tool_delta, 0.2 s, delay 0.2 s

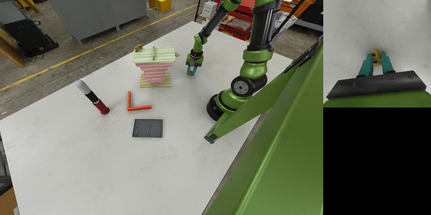R 201 513 588, 0 100 0, -98 0 22, 27. Camera 1291, 0 86 51, 100 0 0

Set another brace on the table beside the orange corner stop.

R501505448500500493494
